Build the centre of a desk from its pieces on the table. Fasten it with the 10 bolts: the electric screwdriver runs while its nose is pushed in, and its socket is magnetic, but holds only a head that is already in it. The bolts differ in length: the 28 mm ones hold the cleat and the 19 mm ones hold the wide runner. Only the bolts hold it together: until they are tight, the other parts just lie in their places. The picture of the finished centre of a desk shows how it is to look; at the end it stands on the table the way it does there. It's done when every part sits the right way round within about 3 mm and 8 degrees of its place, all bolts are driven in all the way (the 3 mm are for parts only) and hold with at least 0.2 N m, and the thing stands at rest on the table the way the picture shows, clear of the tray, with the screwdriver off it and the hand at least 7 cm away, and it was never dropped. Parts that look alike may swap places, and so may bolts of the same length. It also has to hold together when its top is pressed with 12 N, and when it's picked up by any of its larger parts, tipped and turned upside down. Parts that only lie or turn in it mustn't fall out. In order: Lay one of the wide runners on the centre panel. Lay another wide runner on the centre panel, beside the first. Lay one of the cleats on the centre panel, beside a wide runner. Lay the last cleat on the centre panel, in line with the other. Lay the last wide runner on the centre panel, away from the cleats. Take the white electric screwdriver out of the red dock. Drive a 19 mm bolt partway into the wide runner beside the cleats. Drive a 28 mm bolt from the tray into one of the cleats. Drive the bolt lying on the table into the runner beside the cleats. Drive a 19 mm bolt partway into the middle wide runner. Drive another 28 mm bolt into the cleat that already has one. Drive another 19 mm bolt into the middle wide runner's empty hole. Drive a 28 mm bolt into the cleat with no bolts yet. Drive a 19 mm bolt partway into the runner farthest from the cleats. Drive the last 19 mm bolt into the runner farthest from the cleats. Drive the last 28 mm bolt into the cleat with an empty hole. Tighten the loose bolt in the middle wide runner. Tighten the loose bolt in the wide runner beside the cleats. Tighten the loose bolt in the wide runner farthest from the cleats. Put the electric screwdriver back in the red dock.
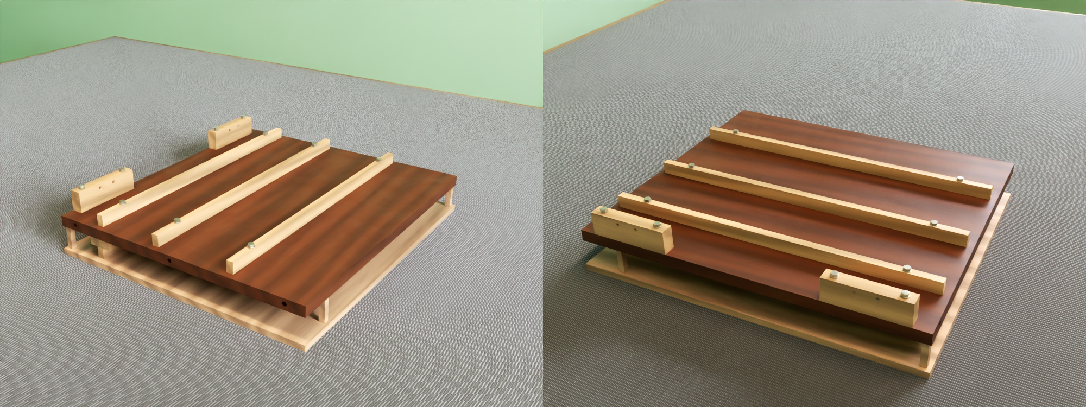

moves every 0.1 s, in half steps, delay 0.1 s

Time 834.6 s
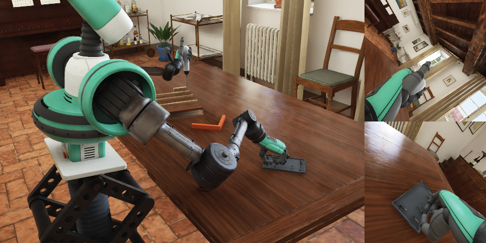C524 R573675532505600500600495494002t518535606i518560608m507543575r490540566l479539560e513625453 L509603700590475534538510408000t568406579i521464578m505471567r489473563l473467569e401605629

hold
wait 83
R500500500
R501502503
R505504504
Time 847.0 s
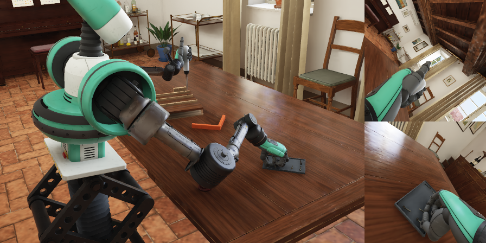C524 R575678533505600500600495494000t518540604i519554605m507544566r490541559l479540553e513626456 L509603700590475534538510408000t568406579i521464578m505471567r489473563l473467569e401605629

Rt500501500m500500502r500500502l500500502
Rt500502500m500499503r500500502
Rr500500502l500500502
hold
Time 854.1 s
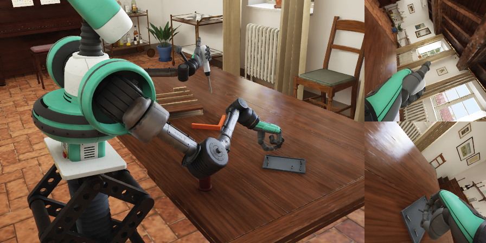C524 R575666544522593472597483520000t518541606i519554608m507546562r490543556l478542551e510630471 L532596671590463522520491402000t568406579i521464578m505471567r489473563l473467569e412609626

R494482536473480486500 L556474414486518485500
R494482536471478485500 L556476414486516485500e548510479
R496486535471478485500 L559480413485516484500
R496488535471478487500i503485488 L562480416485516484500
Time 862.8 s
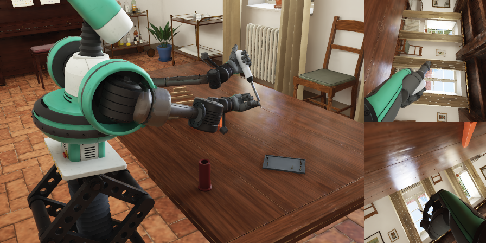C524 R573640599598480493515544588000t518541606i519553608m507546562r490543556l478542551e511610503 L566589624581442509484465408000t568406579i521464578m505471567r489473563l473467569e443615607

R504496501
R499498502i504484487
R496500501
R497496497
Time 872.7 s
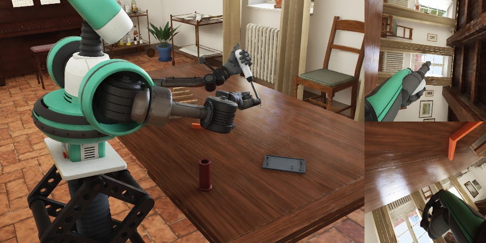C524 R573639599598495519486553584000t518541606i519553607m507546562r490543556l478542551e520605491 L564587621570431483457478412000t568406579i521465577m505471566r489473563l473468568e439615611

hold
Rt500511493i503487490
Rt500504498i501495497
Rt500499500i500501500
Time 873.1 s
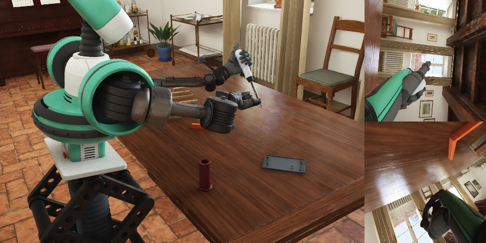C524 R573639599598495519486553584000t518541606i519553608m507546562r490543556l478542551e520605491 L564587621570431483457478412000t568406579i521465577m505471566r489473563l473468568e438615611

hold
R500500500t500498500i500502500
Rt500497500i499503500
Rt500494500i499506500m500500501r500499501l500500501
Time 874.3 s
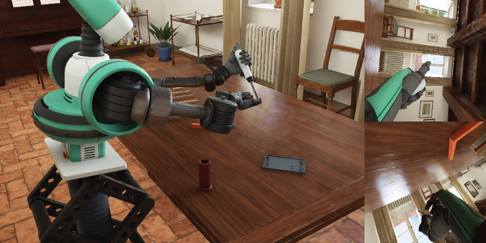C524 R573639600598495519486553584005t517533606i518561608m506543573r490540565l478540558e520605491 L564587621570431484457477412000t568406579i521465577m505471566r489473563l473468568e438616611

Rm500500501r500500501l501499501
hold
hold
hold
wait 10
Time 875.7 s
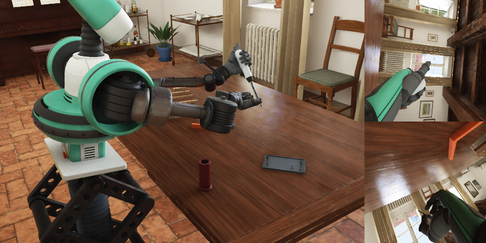C524 R573639600598495519486553584005t517533606i518561608m506543574r490540566l479539559e520605491 L564587621570431484457477412000t568406579i521465577m505471566r489473563l473468568e438616611

hold
hold
hold
hold
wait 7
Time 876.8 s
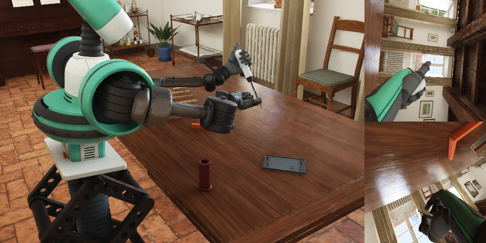C524 R573639600598495519486553584005t517533606i518561608m506543574r490540566l479539559e520605491 L564587621570431484457477412000t568406579i521465577m505471566r489473563l473468568e438616611

hold
hold
hold
hold
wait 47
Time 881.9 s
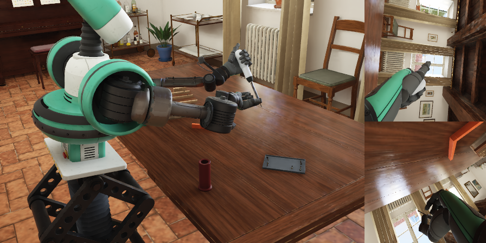C524 R573639600598495519486553584005t517533606i518561608m506543574r490540566l479539559e520605491 L564587621570431484457477412000t568406579i521465577m505471566r489473563l473468568e438616611

hold
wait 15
R497500497 L500494500
R496504492501502503500 L497490501e499490508
R496508486505506504500 L494482506
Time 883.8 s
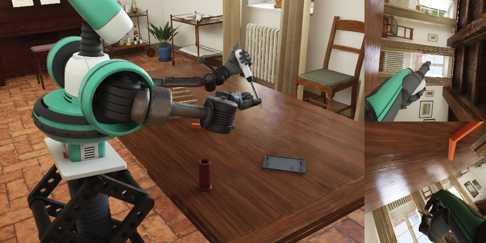C524 R573640599598496519486553584005t517533606i518561608m506543574r490540566l479539559e520605490 L564587621570431484457477412000t568406579i521465577m505471566r489473563l473468568e438615612

R497512480510510508500 L489476513502500501500
R497516473515516512500 L482472521502498501500
R501518468521520514500 L470476532503496503500
R503516467522522514500e496518488 L454486541502494505500
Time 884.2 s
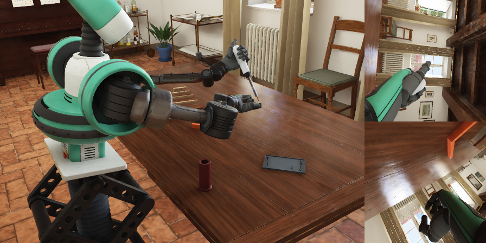C524 R573643594599501510490545589005t517533606i518561608m506543574r490540566l479539559e519608489 L561583624571431484458478412000t568406579i521465577m505471566r489473563l473468568e436614614

R505512468524524517500 L435494551504490508500
R505510468524526517500t500502499i500498499 L420502557507486509500
R506510466524526517500t501504498i501496498m500500498r500500498l500501499 L411506564509484510500e414486539
R506508464524524517500t501507497i501494497m500500497r500500497l500500497 L411510566507484511500
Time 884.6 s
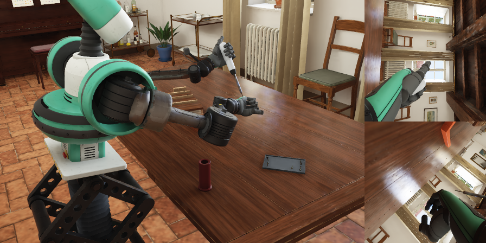C524 R574646587599513494502529596003t517534606i518560607m506543574r490540566l479539559e519612486 L547583636576436487467479408000t568406579i521465577m505471566r489473563l473468568e423613621

R506508464524524517500t500498501i500501501m500500501r500500501l500500501 L414512563507484511500
R509510463524524517500t499497502m500500502 L415508561507484509500
R509510463524524517500i499503502l500500502 L415504561507484509500e419468520
R510512461524526517500t500499501 L415502561509484512500
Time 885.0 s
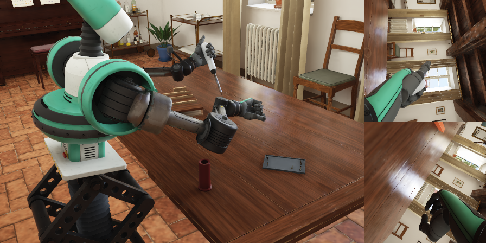C524 R576650578593530479518511598003t517534606i518560608m507543574r490540566l479539560e517616482 L526586651583444494481482403000t568406579i521465577m505471566r489473563l473468568e401607628

R512512462524526517500 L414504563509484512500
R510512465524524517500 L414502563507484509500
R508512467524524517500i500499500 L418502564507486509500
R506512464524524517500e498506487 L418504562507486511500
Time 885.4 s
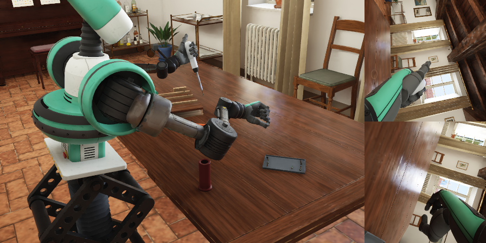C524 R578653571585545471533499594003t518534607i518560608m507543574r490540566l479539560e517618479 L510587663587450500492486401000t568406579i521465577m505471566r489473562l473468568e388601629

R509512463524524517500 L417504562507484511500
R510510459522524516500t500501500 L417502562507484511500
R510510461524524517500 L417504562509484512500
R512510462524526517500 L415504559509484512500
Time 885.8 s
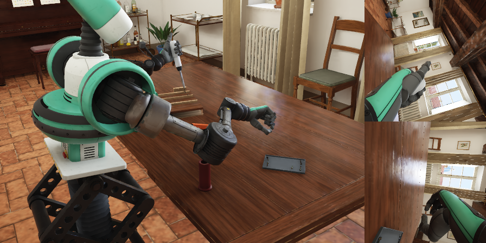C524 R579656563572560466550489586002t518534607i518559608m507543574r490540566l479539560e516620476 L493589676590457508504491400000t568406579i521465577m505471566r489473562l473468568e376591628

R512510460524526517500 L417504555507484511500
R510510461524524517500 L417504555507484511500
R512510462524524517500 L417506555507484511500
R513512462524524517500 L419506556507482511500
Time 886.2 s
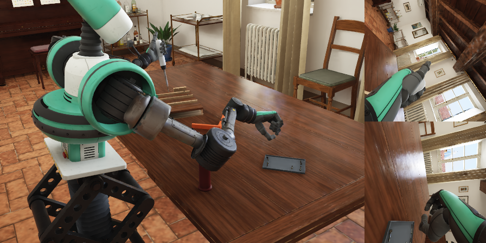C524 R581659554555576466568481571002t518535607i518559608m507543574r490540566l479539560e515623470 L473591690592465517518498402000t568406579i521465577m505471566r489473562l473468568e365579624

R513512462524524517500 L423504555506482513500
R513512462523524519500 L420504557508484513500e479476486
R514512460524524517500 L414506556509484512500
R512514460524524517500 L418508551507484511500
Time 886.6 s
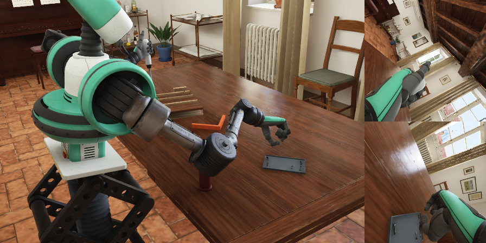C524 R584662547541587471581481556002t518535607i518559608m507543574r490540566l479539560e514624467 L458593701592471525528505404000t568406579i521465577m505471566r489473562l473468568e362574622

R510514459524524517500e500502477 L429512545505486510500
R510514459524524517500 L447514534504490508500
R510512459524524517500 L466522524502492505500
R510512459523524519500 L481522512
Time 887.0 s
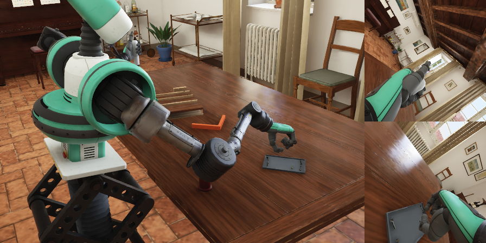C524 R585665539525595482591483537002t518535607i518559608m507543574r490540566l479539560e514625462 L444596710591475532536510407000t568406579i521465577m505471566r489473562l473468568e360571621

R508514458523524519500 L492518506
R508518458522524516500 L497510501
R507520462519522513500
R506522470515516512500 L501498498499498502500
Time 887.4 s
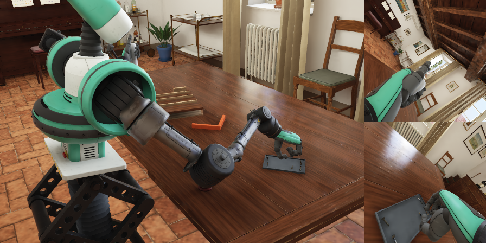C524 R587669531511599495598490519002t518535607i518559608m507543574r490540566l479539560e512627457 L442600711591475533537511408000t568406579i521465577m505471566r489473562l473468568e361573622

R505526480510510508500
R503524491505506504500
R501518498
R502508501
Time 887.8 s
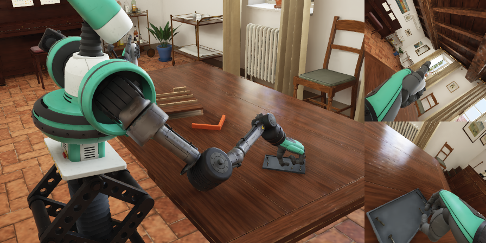C524 R587674528505600501599495511002t518535607i518559608m507543574r490540566l479539560e510628455 L442600711591475534538510408000t568406579i521465577m505471566r489473562l473468568e361573621

hold
hold
hold
hold
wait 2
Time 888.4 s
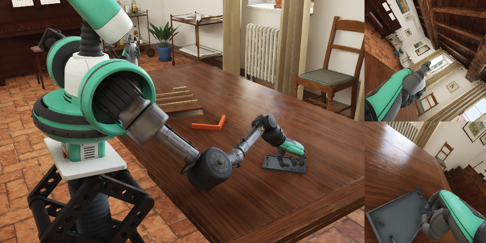C524 R588675528506600501599494511002t518535607i518559608m507543574r490540566l479539560e510629455 L442600711591475534538510408000t568406579i521465577m505471566r489473562l473468568e361573621

hold
hold
hold
hold
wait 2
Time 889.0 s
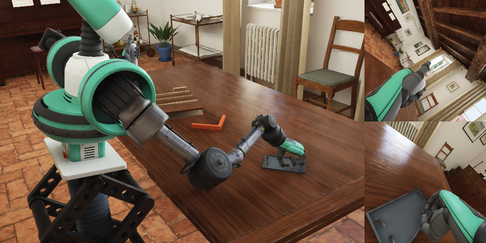C524 R588675528506600501599494511002t518535607i518559608m507543574r490540566l479539560e510629455 L442600711591475534538510408000t568406579i521465577m505471566r489473562l473468568e361573621

hold
hold
hold
hold
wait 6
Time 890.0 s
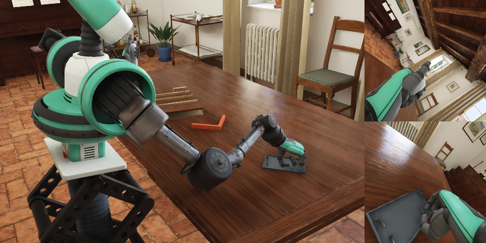C524 R588675528506600501599494511002t518535607i518559608m507543574r490540566l479539560e510629455 L442600711591475534538510408000t568406579i521465577m505471566r489473562l473468568e361573621

hold
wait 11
L501500498
L499502496
L499504496
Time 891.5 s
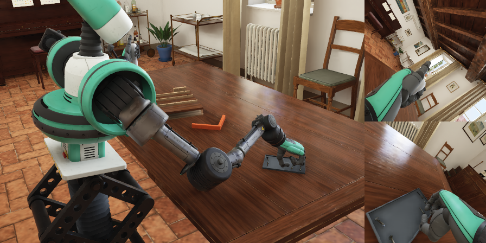C524 R588675528506600501599494511002t518535607i518559608m507543574r490540566l479539560e510629455 L442600711591475534538510408000t568406579i521465577m505471566r489473562l473468568e361573622

hold
L500500500
hold
hold
hold
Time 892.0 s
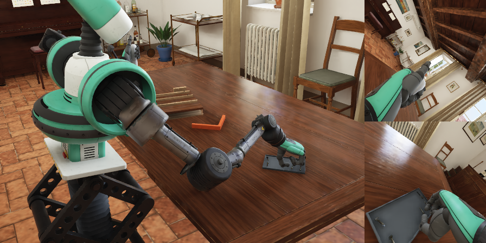C524 R588675528506600501599494511002t518535607i518559608m507543574r490540566l479539560e510629455 L442601711591475534538510408000t568406579i521465577m505471566r489473562l473468568e361573622

hold
hold
hold
hold
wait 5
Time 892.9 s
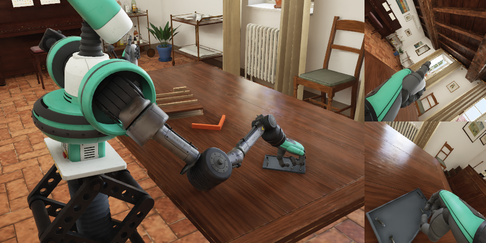C524 R588675528506600501599494511002t518535607i518559608m507543574r490540566l479539560e510629455 L442601711591475534538510408000t568406579i521465577m505471566r489473562l473468568e361573622

hold
hold
hold
hold
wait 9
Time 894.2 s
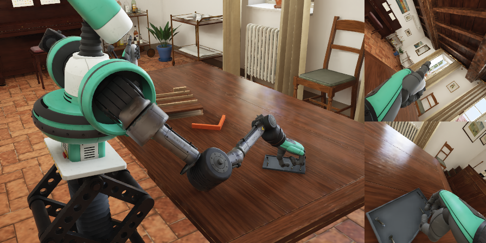C524 R588675528506600501599494511002t518535607i518559608m507543574r490540566l479539560e510629455 L442601711591475534538510408000t568406579i521465577m505471566r489473562l473468568e361573622

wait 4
L501498498
L498502499
L498504499
L500506500
L500506500
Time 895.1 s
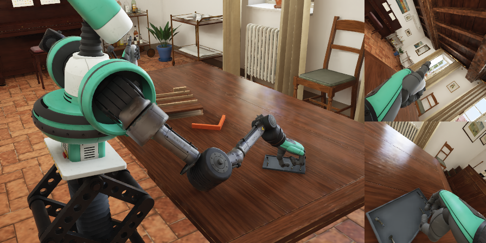C524 R588675528506600501599494511002t518535607i518559608m507543574r490540566l479539560e510629455 L442602711591475534538510408000t568406579i521465577m505471566r489473562l473468568e361574622

L498506499
L498506499
L501508498
L501508498
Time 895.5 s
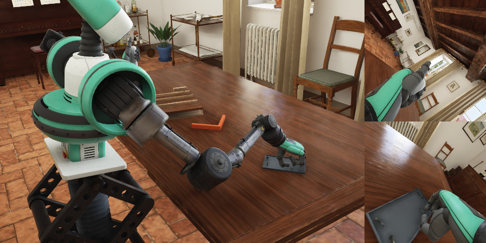C524 R588675528506600501599494511002t518535607i518559608m507543574r490540566l479539560e510629455 L442603711591475534538510408000t568406579i521465577m505471566r489473562l473468568e361575622

L500508500
L498506499
L498504499
hold
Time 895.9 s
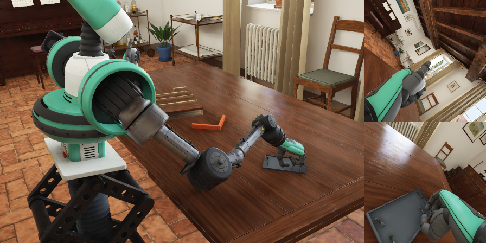C524 R588675528506600501599494511002t518535607i518559608m507543574r490540566l479539560e510629455 L442606711591475534538511408000t568406579i521465577m505471566r489473562l473468568e362576623

L500500500
L500500500
L501502498
hold
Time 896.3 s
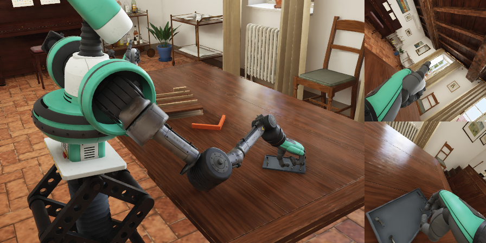C524 R588675528506600501599494511002t518535607i518559608m507543574r490540566l479539560e510629455 L442606711591475534538510408000t568406579i521465577m505471566r489473562l473468568e362576623

hold
hold
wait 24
L500504500
L500506500
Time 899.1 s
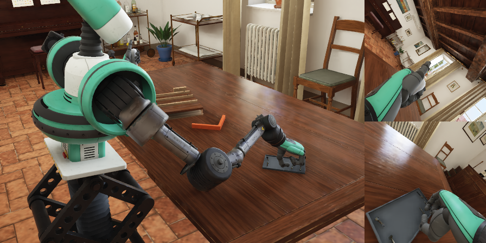C524 R588675528506600501599494511002t518535607i518559608m507543574r490540566l479539560e510629455 L442607711591475534538511408000t568406579i521465577m505471566r489473562l473468568e362576623

L501510498
L500510500
L500512500
hold
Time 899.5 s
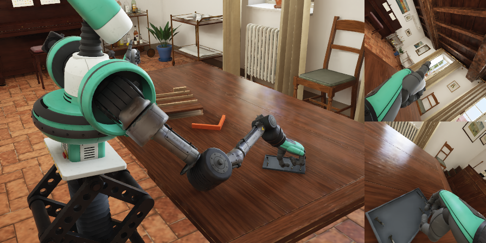C524 R588675528506600501599494511002t518535607i518559608m507543574r490540566l479539560e510629455 L442607711591476534538511408000t568406579i521465577m505471566r489473562l473468568e363577623

L498512499
hold
hold
hold
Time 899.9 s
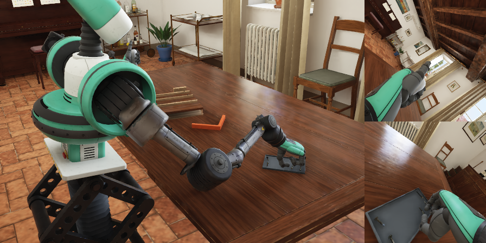C524 R588675528506600501599494511002t518535607i518559608m507543574r490540566l479539560e510629455 L442607711591476534538511408000t568406579i521465577m505471566r489473562l473468568e363577623

L500510500
hold
hold
L500512500
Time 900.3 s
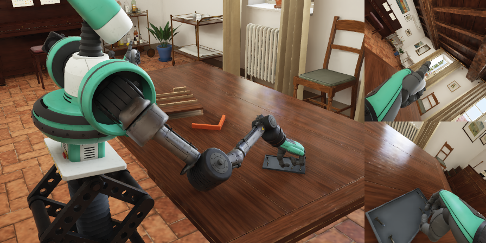C524 R588675528506600501599494511002t518535607i518559608m507543574r490540566l479539560e510629455 L442608711591476534538511408000t568406579i521465577m505471566r489473562l473468568e363577623

hold
hold
L498512499
hold
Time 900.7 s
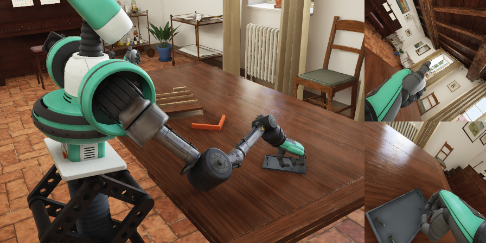C524 R588675528506600501599494511002t518535607i518559608m507543574r490540566l479539560e510629455 L442608711591476534538511408000t568406579i521465577m505471566r489473562l473468568e363577623

L500514500
hold
hold
hold
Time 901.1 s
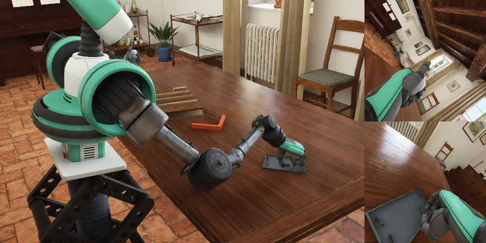C524 R588675528506600501599494511002t518535607i518559608m507543574r490540566l479539560e510629455 L442608711591476534538511408000t568406579i521465577m505471566r489473562l473468568e363578623

hold
L498514499
hold
hold
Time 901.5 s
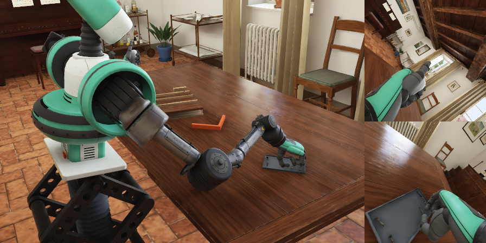C524 R588675528506600501599494511002t518535607i518559608m507543574r490540566l479539560e510629455 L442608711591476534538511408000t568406579i521465577m505471566r489473562l473468568e363578623

R499500502
hold
hold
hold
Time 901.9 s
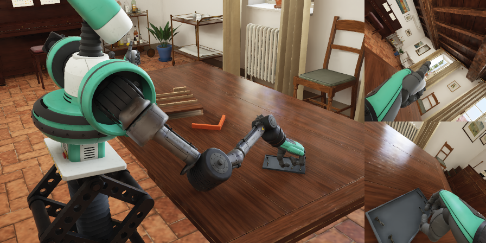C524 R588675528506600501599494511002t518535607i518559608m507543574r490540566l479539560e510629455 L442608711591476534538511408000t568406579i521465577m505471566r489473562l473468568e363578623

L500514500
hold
hold
hold
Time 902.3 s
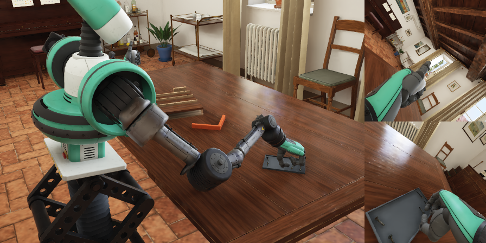C524 R588675528506600501599494511002t518535607i518559608m507543574r490540566l479539560e510629455 L442608711591476534538511408000t568406579i521465577m505471566r489473562l473468568e363578623

hold
L498514499
hold
hold
